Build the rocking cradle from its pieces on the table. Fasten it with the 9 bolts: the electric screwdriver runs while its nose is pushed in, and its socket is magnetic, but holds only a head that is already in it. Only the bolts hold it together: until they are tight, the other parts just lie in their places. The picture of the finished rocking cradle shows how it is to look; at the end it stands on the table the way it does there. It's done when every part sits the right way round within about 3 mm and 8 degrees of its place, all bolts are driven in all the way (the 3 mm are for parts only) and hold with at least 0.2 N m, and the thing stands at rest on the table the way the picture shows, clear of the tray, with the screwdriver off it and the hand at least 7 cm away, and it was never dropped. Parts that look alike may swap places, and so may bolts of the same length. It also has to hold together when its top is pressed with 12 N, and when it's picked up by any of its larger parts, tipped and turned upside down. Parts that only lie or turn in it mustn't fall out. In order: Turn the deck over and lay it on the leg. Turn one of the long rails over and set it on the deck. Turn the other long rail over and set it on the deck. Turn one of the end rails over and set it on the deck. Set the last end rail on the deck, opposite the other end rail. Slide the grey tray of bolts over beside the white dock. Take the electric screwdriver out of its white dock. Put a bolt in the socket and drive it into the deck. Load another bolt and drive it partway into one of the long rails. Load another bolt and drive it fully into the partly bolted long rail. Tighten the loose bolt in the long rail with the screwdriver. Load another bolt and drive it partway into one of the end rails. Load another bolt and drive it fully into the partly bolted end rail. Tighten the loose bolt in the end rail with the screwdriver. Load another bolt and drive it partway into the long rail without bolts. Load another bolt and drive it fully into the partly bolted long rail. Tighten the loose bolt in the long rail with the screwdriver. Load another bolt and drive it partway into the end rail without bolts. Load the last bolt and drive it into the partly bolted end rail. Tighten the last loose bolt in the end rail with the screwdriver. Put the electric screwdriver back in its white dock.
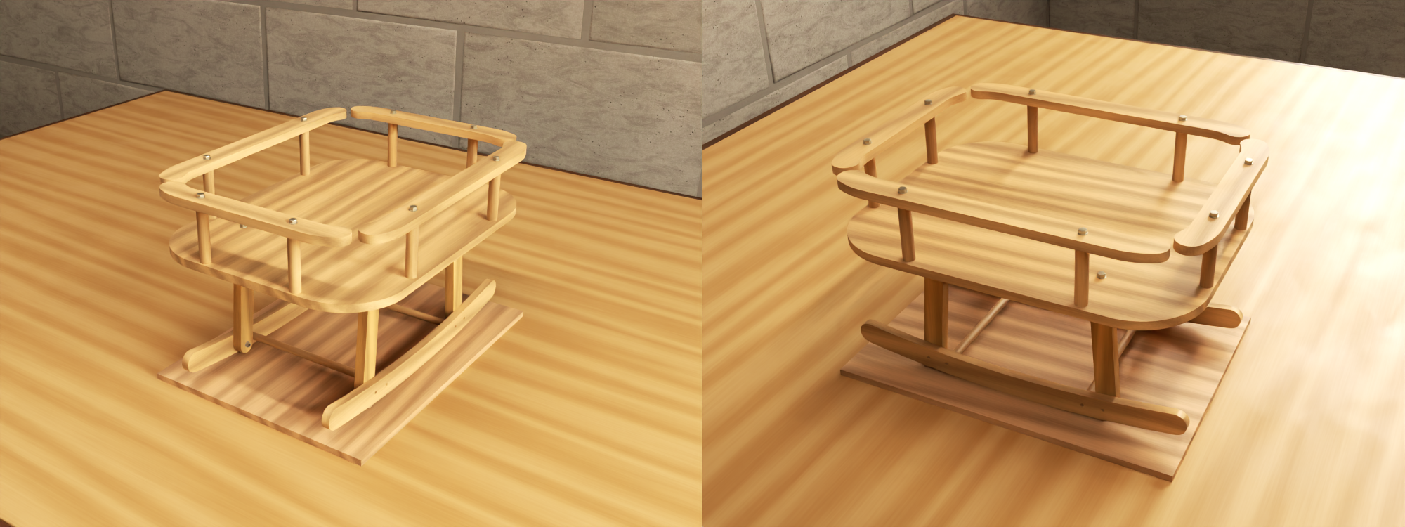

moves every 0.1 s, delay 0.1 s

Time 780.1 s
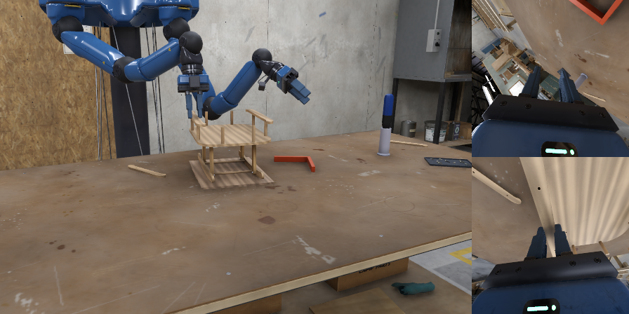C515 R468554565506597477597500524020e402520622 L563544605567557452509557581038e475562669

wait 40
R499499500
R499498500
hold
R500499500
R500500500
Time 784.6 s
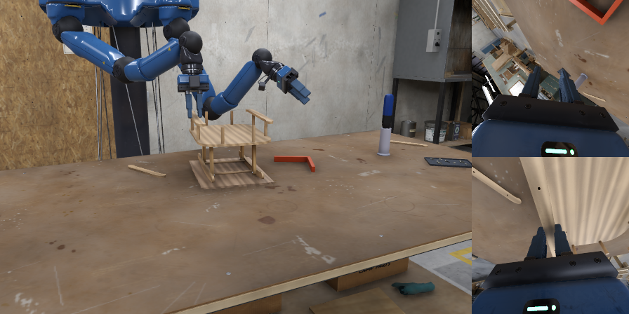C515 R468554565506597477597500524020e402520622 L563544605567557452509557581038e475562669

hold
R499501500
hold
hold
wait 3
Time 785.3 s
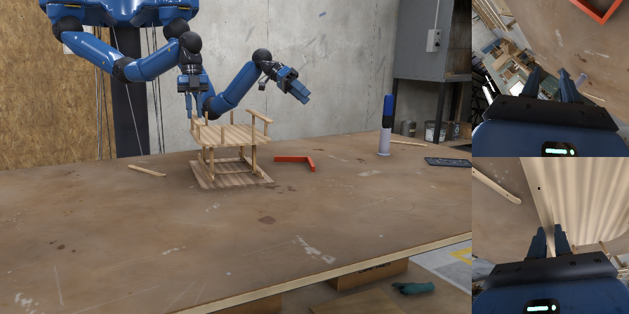C515 R468554565506597477597500524020e401520621 L563544605567557452509557581038e475562669

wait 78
R500500500500500500518
hold
hold
hold
hold
hold
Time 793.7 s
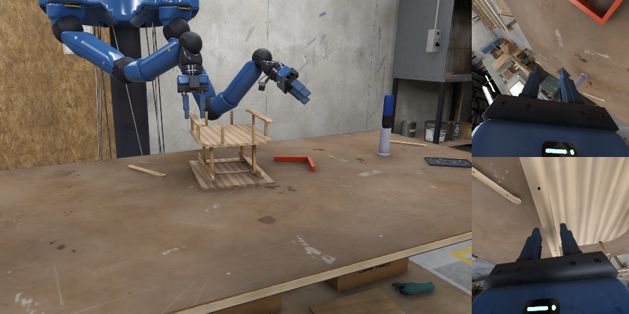C515 R468554565506597477597500524038e401520622 L563544605567557452509557581038e475562669

R500497500
R500490500
R500484500
R500481500
R499481500
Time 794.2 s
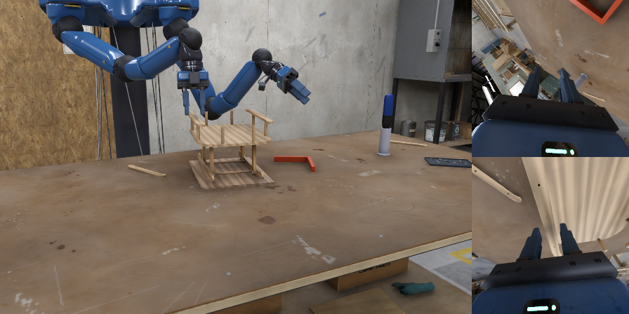C515 R468549564506597477597500524038e402518621 L563544605567557452509557581038e475562669

R499482500
R499486500
R500492500
hold
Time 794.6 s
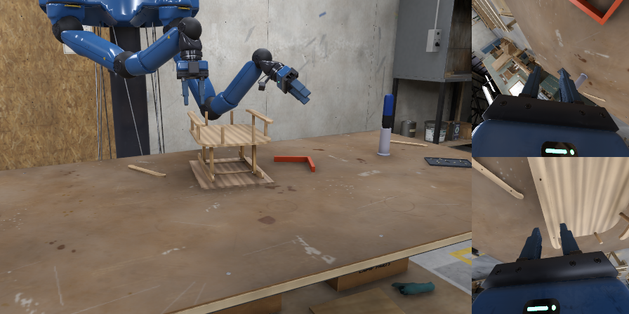C515 R468543564506597477597500524038e403515620 L563544605567557452509557581038e475562669

hold
hold
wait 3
B500498500
B502488500
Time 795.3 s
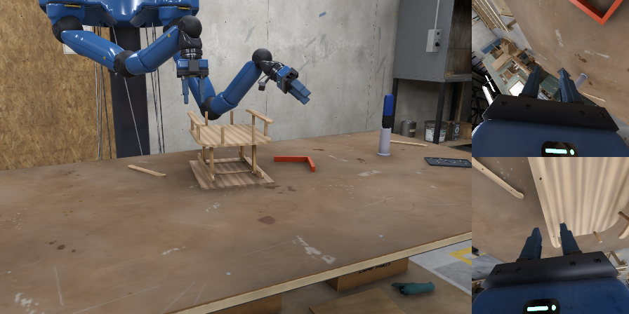C515 R468542564506597477597500524038e403515620 L563544605567557452509557581038e475562669

B505473500
B508460500
B508454500
B508456500
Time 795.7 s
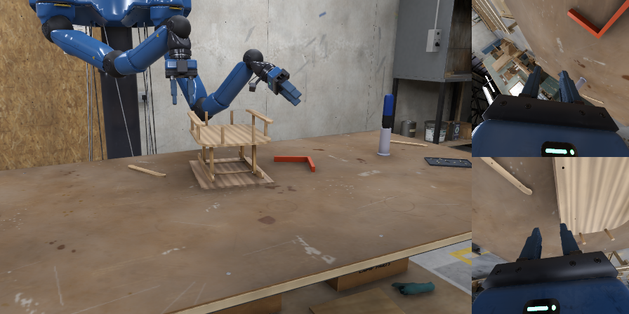C515 R453542558506597477597500524038e389515613 L548544598566557452509557581038e460562662

B506467500
B503484500
hold
L507504503500500501500
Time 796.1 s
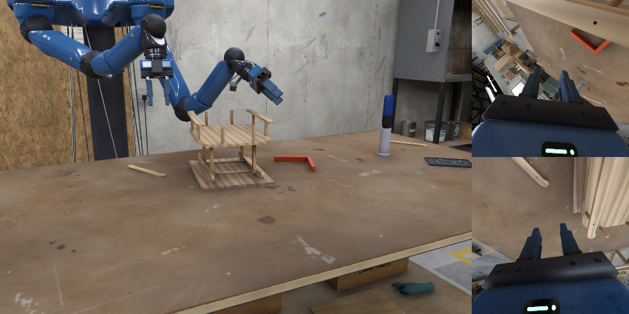C515 R444542553506597477597499524038e380515609 L539544593567557452510557581038e451562658

hold
hold
R495499498
hold
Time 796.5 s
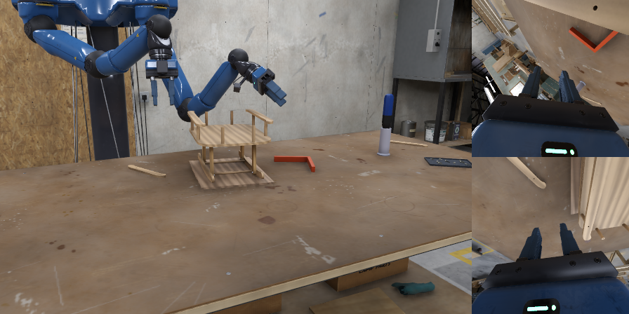C515 R445542554506597477597500524038e381515610 L541544594567557452509557582038e452562658

hold
L502501501
hold
hold
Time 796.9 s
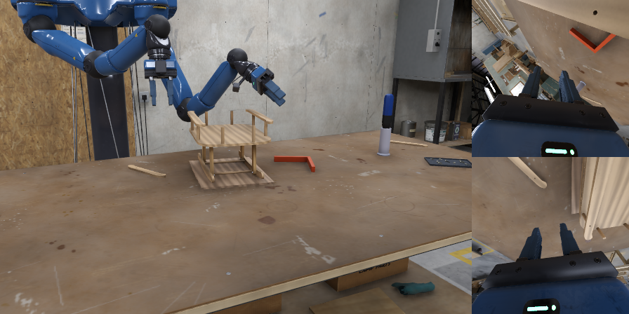C515 R445542554506597477597500524038e380515610 L541544594567557452509557582038e452562658

hold
hold
hold
hold
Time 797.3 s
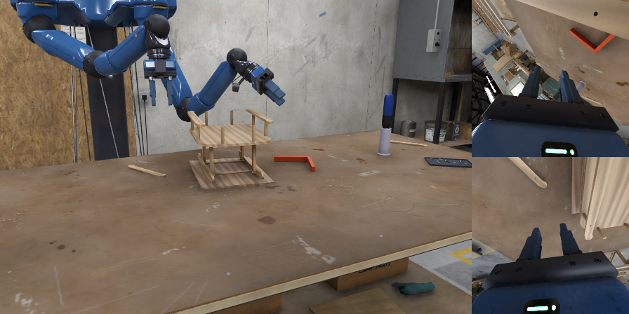C515 R445542554506597477597500524038e380515610 L540544594567557452509557582038e452562658

hold
hold
hold
hold
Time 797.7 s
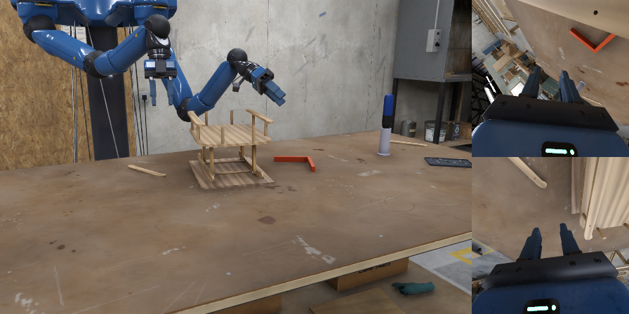C515 R445542554506597477597500524038e380515610 L540544594567557452509557582038e452562658

hold
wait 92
R497508502501496501500
R494519506503491503500
R491531508505485504500
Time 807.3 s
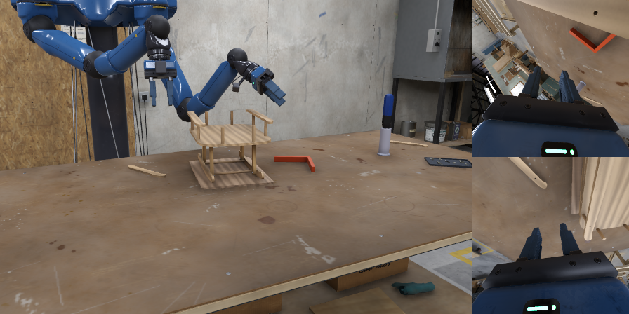C515 R444545554506597478596501528038e379518610 L540544594567557452509557582038e452562658

R488541508506480505500
R486546509507479505500
R486547511507479505500
R487547513506480504500
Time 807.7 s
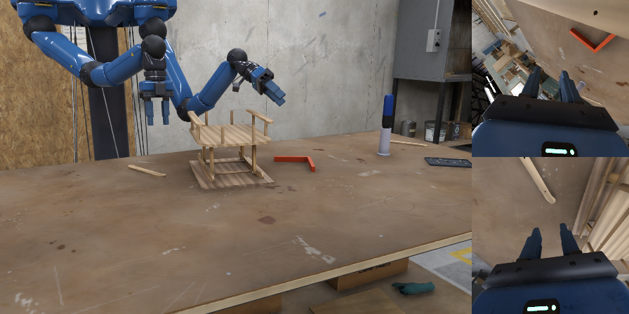C515 R439564558503599489583503556038e374527611 L540544594567557452509557582038e452562658

R487547513506482503500
R488546512506485502500
R489544511504489501500
R492535508502494500500
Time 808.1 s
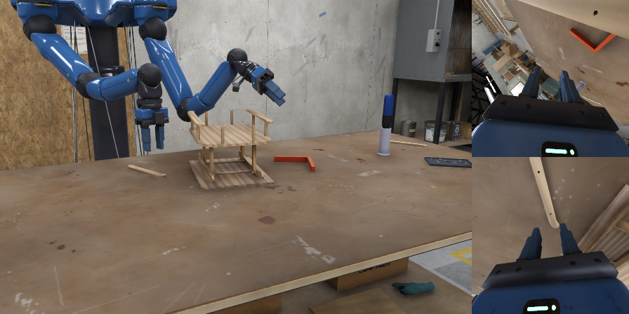C515 R433585564500600499566501575038e369536613 L540544594567557452509557582038e452562658

R496525504501497500500
R499514501
hold
R500500500
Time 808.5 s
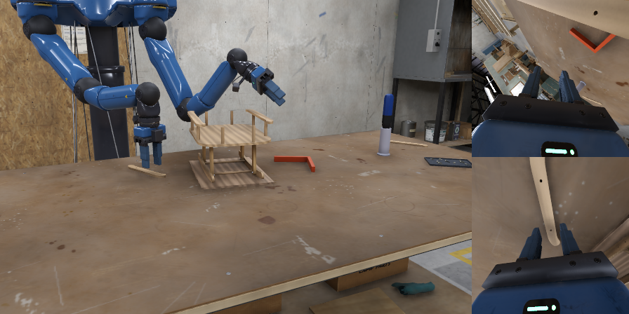C515 R432594565500600500562500578038e368538614 L540544594567557452509557582038e452562658

hold
hold
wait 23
R500503501
R499510501
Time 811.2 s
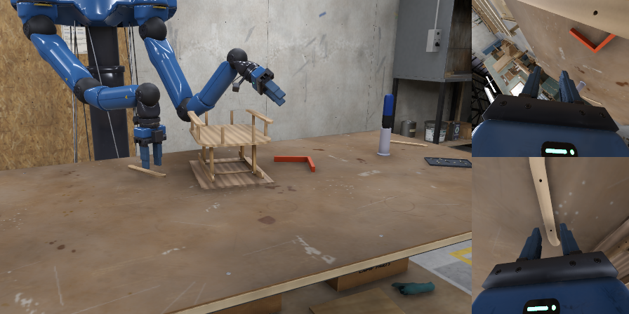C515 R432595565500600500562500578038e368538614 L540544594567557452509557582038e452562658

R499514501
R500514500
R501510499
R500505499
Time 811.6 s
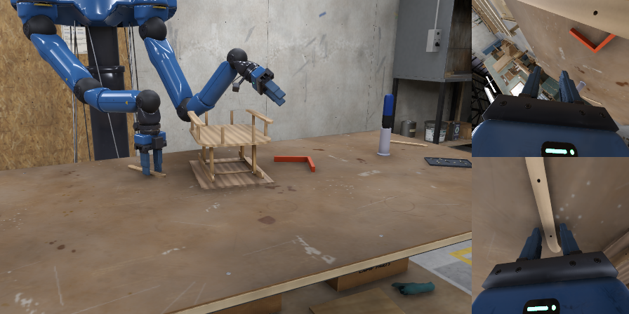C515 R432601565500600500562500578038e368538614 L540544594567557452509557582038e452562658

hold
hold
R500499501500500500462
hold
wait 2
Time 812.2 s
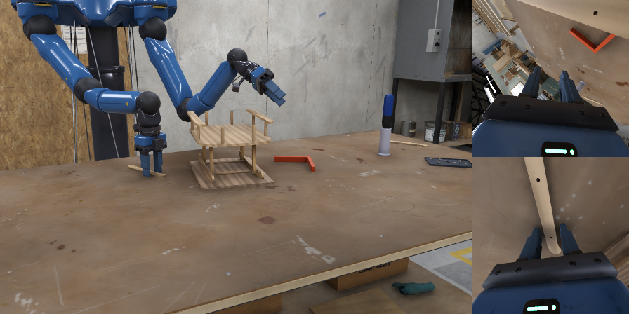C515 R432601565500600500562500578038e368538614 L540544594567557452509557582038e452562658

hold
hold
hold
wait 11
R500495500 L495499497499501502500
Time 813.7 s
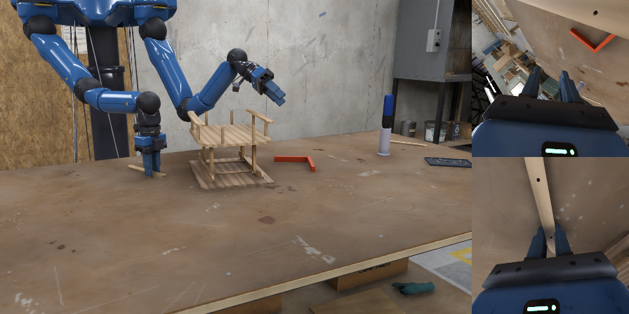C515 R432601565500600500562500578020e368538614 L540544594567557452509557582038e452562658

R501487500 L486499489496502505500
R503478498500500499500 L475498482492503509500
R506472494500500497500 L463496477490504514500
R507466490501497495500 L456495474490505517500
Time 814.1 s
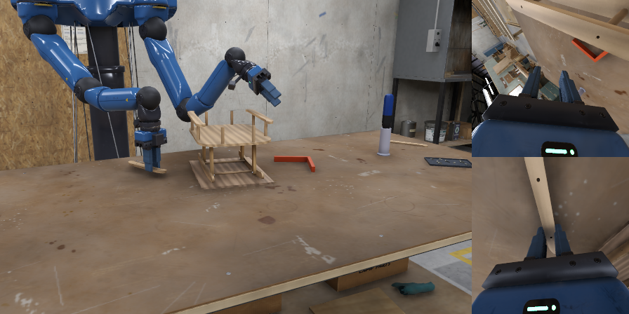C515 R433594565502600500562499578020e368537613 L532544588559560445505565576038e450562656

R504460487504493491500 L454495472491506517500
R497462485507489486500 L452496473491507518500
R488473485509485483500 L449497476493508519500
R481484486510483481500 L448498478495508519500
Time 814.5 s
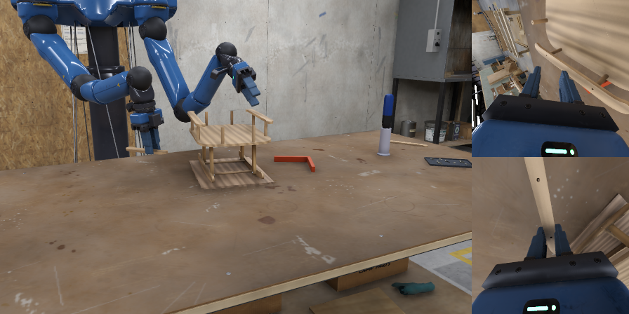C515 R433578559518598508550484585020e364536606 L511542576537563432493575566038e448562653

R478490488509483480500 L449498479496508519500
R476494490508484479500 L449498480497508519500
R476496491506485477500 L447497482498509519500
R475494490504487475500 L446497485500509518500
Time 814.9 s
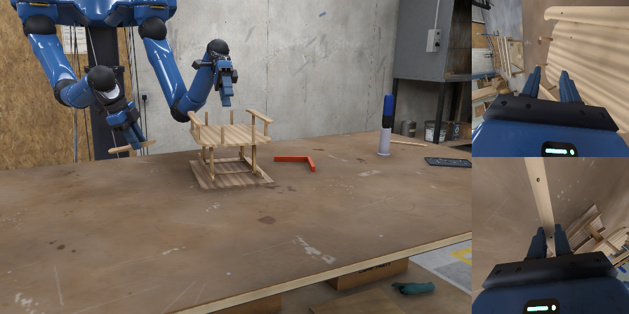C515 R423574553543586529518461590020e350540599 L488541566510566425479575563038e446561650

R473491489502489474500 L445496486502509518500
R471490488500491474500 L443496487503510519500
R470490488499493473500 L444497488504510519500
R470491489497495473500 L446499488506511519500
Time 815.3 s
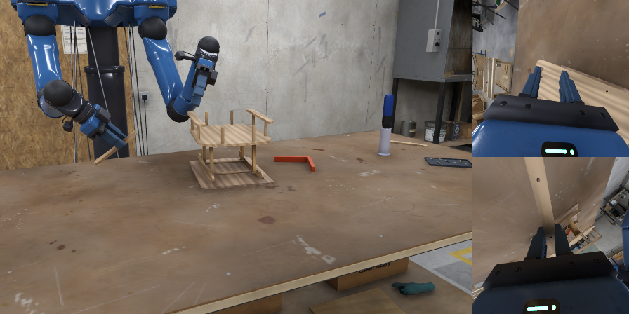C515 R413571549564566539490457590020e340545597 L467540560484567427469567568038e444560646

R470490489495498473500 L446500487507511519500
R468487489494500472500 L446500487508511519500
R465486490493502473500 L447499488509511518500
R463486490492504474500 L450500486510510518500
